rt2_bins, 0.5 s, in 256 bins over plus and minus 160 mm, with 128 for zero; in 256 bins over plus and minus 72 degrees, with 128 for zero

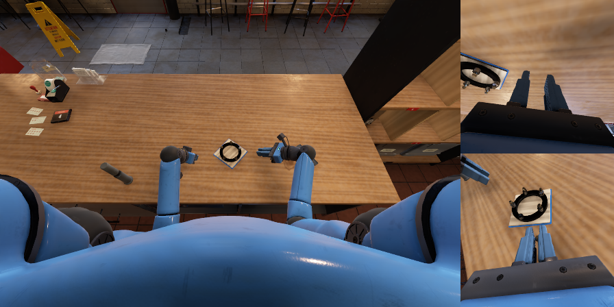R 501 -154 96, 34 76 -56, 87 -48 -13, 11. L 485 195 75, 43 -16 -89, 34 94 0, 28. Base. Head 0 62. Camera 94 0 846, 47 0 -88, 0 -100 0

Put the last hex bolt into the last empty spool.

0 127 202 123 148 104 144 255 128 128 128 128 128 128 178 128 128 128 128 128
